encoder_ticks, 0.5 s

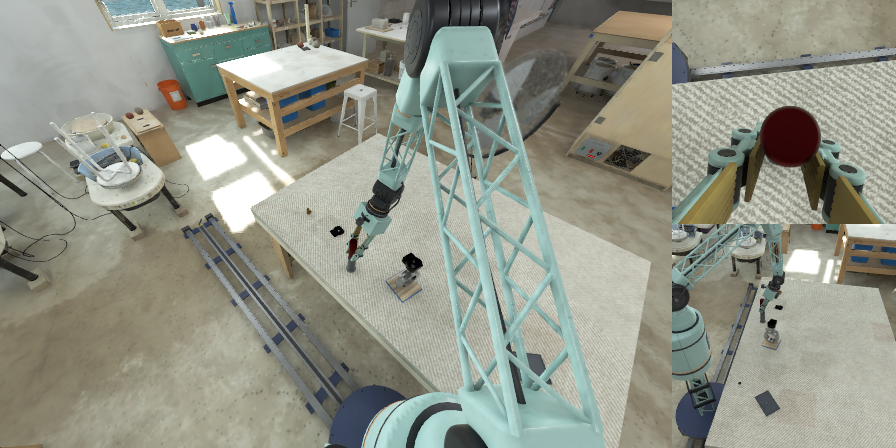R joints -14 59 111 46 28 -161, 626 271 139, -25 28 -92, 75 66 0, 34. Torso joints 349. Base. Head 12 50. Camera 55 226 1014, 63 13 -77, 21 -98 0
1884,2725,3311,2573,2366,211,34,349,0,0,2048,2185,2618

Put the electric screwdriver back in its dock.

1883,2726,3311,2573,2367,211,56,349,0,0,2048,2184,2618
